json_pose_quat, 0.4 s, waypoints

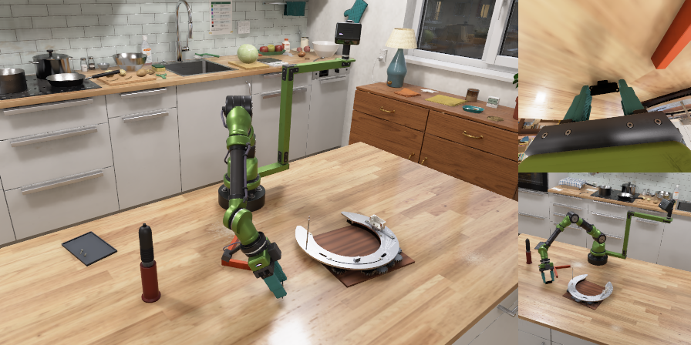R 454 -202 22, 36 37 -86, -74 67 -2, 51. Camera 1101 -796 747, -71 56 -42, 61 79 3
{"arm": {"position": [0.454, -0.202, 0.022], "rotation": [0.247, -0.396, 0.879, 0.100], "gripper": 0.051}}

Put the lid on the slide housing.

{"arm": {"position": [0.455, -0.201, 0.045], "rotation": [0.210, -0.392, 0.892, 0.086], "gripper": 0.041}}
